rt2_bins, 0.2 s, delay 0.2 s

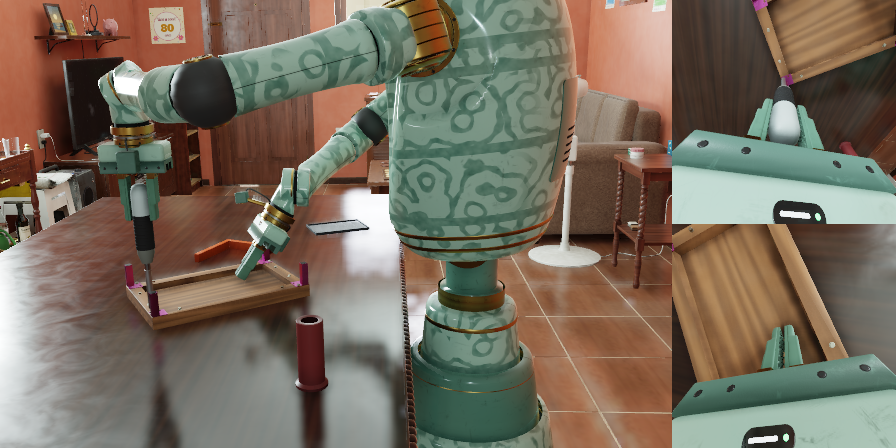R 462 63 26, 45 38 -81, 63 -77 -1, 4. L 511 307 208, 1 -2 -100, -95 -30 0, 32. Base. Camera -227 1250 483, 36 -90 -26, -93 -37 -3

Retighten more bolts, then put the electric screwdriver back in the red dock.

0 128 128 128 128 128 128 239 128 128 127 128 128 128 203 128 128 128
